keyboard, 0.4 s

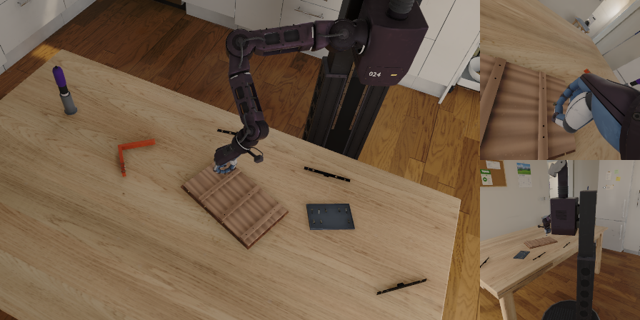R 12 1137 838, 0 100 0, -97 0 -23, 0, tips 15 34 90, 16 44 92, 5 38 53, -8 36 47, -18 35 43. Base. Camera 1208, 4 79 62, 100 -6 0

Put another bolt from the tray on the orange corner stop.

> thumb -1 -1 -1 B -27 -108 0.0
